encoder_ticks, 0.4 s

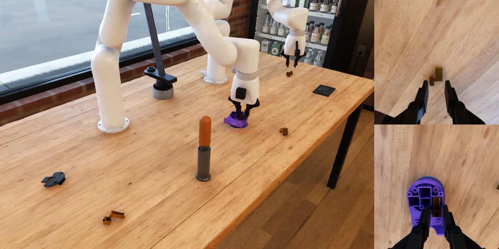R joints 52 21 -11 118 10 41 -70, 442 20 71, -1 4 -100, 97 26 0, 23. L joints 14 12 -65 138 18 38 -120, 320 662 79, 1 1 -100, -81 -58 -1, 31. Camera 1011 -902 645, -59 62 -51, 73 69 0
2642,2291,1924,3388,2161,2509,1246,23,2206,2185,1307,3620,2254,2476,685,31

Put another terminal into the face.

2642,2291,1924,3388,2161,2509,1246,23,2109,2255,1424,3636,2381,2420,588,31
